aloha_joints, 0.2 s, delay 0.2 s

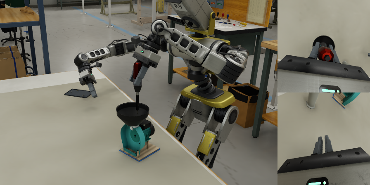R joints 43 69 -44 86 118 -75 50, 453 -317 107, 12 69 -71, 68 47 57, 9. L joints 96 29 -66 88 74 -96 41, 554 108 328, 47 -12 -87, -26 -97 -1, 30. Torso joints 349. Base. Camera 1278 920 724, -62 -68 -38, -74 67 1
[1.676, 0.503, -1.152, 1.544, 1.289, -1.675, 0.713, 0.27, 0.743, 1.204, -0.765, 1.499, 2.052, -1.317, 0.881, 0.09, 0.349, 0.000, 0.000, 0.000]

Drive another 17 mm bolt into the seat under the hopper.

[1.605, 0.539, -1.185, 1.614, 1.250, -1.616, 0.747, 0.00, 0.722, 1.322, -0.777, 1.477, 1.852, -1.404, 0.476, 0.09, 0.352, 0.000, 0.000, 0.000]
